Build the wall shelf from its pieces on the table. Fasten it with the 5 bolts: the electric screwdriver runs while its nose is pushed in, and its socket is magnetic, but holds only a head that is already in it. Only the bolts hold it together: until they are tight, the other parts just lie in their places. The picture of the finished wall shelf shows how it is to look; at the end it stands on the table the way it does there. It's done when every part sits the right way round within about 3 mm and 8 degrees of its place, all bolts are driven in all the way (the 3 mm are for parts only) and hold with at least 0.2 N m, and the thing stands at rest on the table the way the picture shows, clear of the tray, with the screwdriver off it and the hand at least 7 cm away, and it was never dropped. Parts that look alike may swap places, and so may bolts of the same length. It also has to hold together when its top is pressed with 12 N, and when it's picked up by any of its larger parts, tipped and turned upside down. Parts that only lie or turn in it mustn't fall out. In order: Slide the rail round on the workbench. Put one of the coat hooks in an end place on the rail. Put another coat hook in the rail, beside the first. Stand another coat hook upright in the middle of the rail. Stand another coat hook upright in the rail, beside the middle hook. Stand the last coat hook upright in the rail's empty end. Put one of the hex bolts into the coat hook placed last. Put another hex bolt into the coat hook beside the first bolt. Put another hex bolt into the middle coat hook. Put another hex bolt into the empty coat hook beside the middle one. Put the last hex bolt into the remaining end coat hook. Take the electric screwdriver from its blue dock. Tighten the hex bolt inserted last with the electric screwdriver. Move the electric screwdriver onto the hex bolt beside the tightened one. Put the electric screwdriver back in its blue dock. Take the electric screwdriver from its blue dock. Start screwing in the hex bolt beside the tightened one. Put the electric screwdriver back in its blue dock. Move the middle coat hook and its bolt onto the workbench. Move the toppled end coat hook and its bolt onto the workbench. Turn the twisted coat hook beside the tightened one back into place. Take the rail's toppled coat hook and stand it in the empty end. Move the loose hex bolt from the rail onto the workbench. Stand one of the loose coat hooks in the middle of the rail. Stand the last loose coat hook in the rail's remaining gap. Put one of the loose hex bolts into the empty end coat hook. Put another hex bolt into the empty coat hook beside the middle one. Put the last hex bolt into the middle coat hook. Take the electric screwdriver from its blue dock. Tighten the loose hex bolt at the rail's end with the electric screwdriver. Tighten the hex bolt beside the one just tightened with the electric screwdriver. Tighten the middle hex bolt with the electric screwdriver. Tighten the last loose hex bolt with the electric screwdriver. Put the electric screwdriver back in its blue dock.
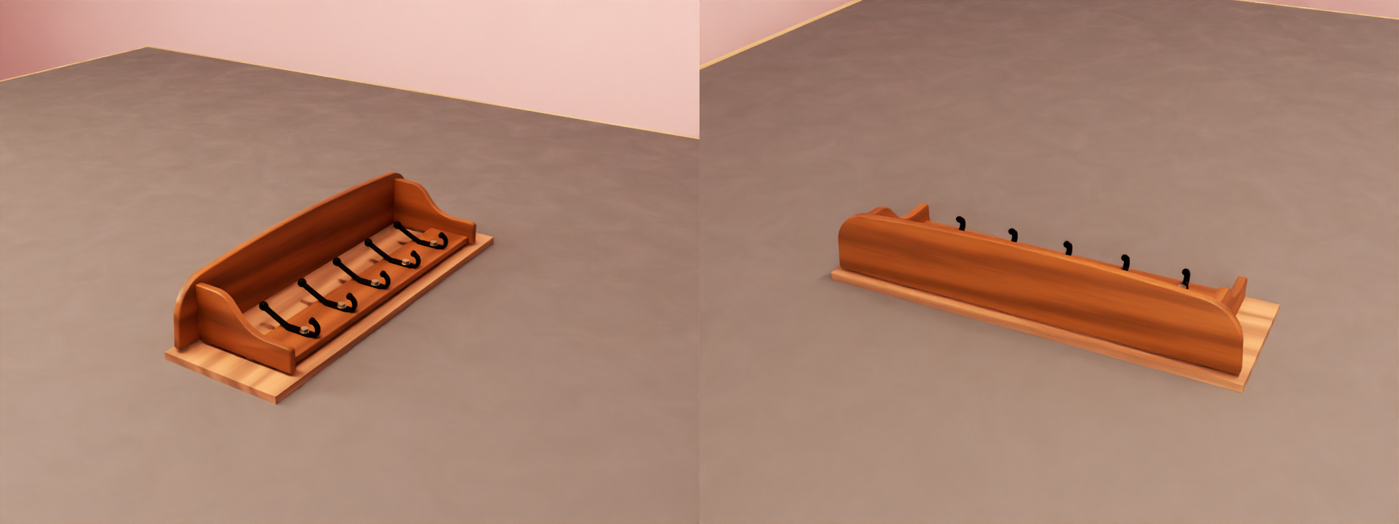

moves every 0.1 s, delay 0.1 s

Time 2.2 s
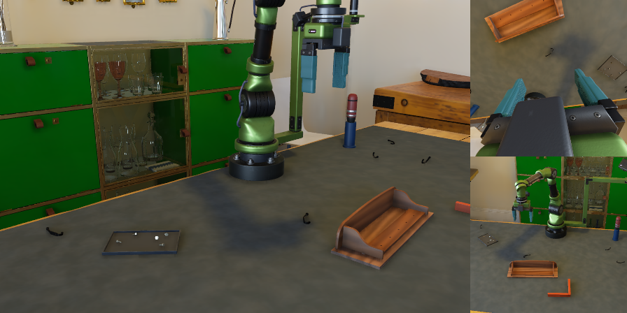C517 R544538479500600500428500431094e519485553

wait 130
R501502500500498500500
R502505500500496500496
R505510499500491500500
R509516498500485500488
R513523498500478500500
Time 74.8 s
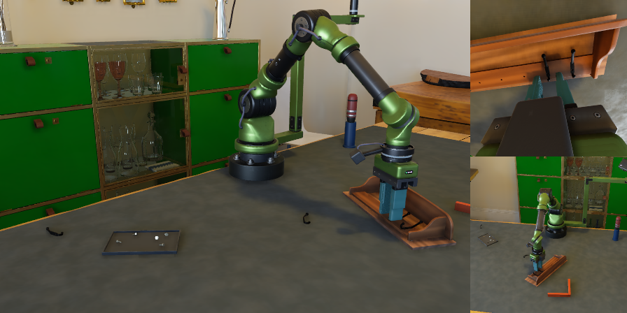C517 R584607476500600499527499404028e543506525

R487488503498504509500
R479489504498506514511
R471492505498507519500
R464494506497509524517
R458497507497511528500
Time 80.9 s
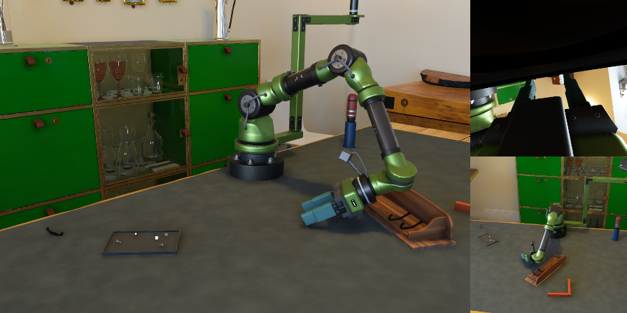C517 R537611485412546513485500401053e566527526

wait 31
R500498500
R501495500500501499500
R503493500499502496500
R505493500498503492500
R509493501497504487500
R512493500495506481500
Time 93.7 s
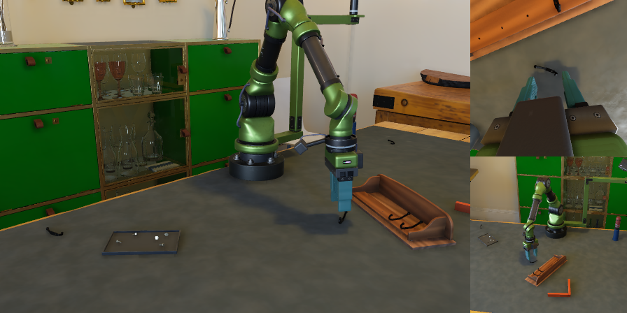C517 R558604483506600500515499401049e527494533

R499500494499463502500
R498500495499465502500
R499502496499468502500
R499504496498471502500
R500506497499477501500
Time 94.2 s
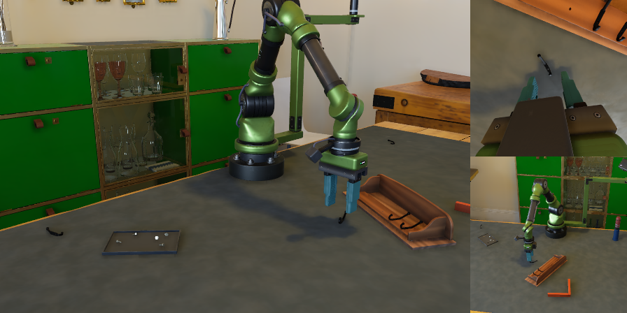C517 R557605480501600501573500432046e525496529

R500507498499484500503
R500507498499490500500
R500507500500494500500
R500505500500498500495
R500503500
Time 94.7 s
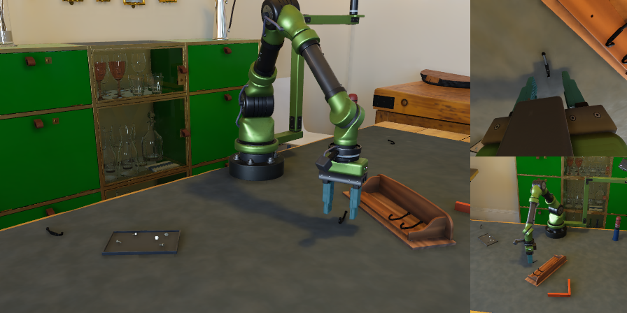C517 R557609479500600500587500451049e524498526

hold
R500500500500500500506
hold
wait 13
R500501500500500500482
R500504500
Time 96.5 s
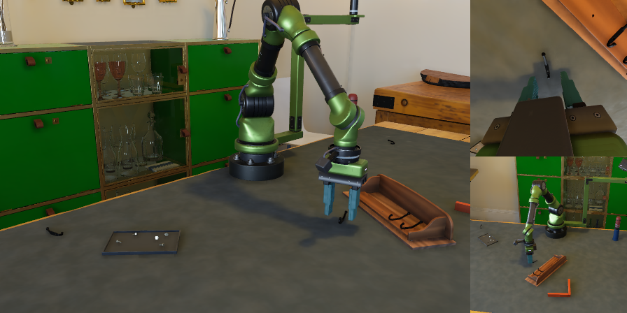C517 R557609479500600500587500451045e524498525

R500507500500500500473
R500508500
R500507500
R500505500
R500503500500500500482
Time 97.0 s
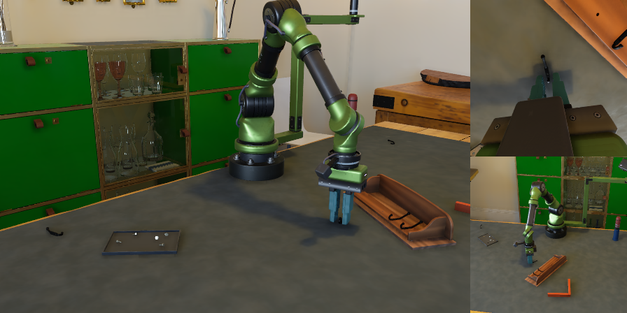C517 R557613479500600500587500451018e525500524

hold
hold
hold
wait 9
R499498500
R500495500
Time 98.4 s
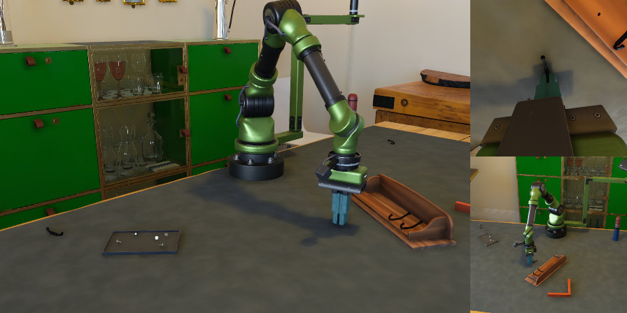C517 R557613479500600500587500451004e525500523

R502492501500501500500
R505489501500504500500
R511487503500509500500
R516486505500515500500
R522486507500520500500
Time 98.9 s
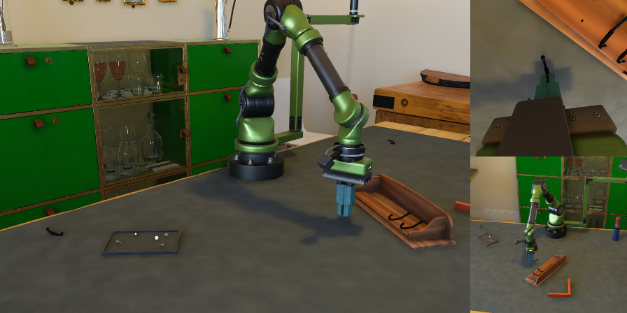C517 R561607480500600500582500442004e526498526

R527488510500525500500
R531492511500528500500
R531496511500528500500
R527501509501525500500
R521505507500519499500
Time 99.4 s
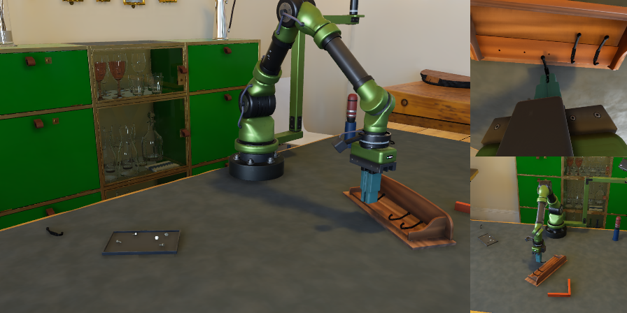C517 R576603486500600500545500410004e534497531

R515508505500513500500
R509509503500508500500
R503510501500504500500
R501509500
R500506500
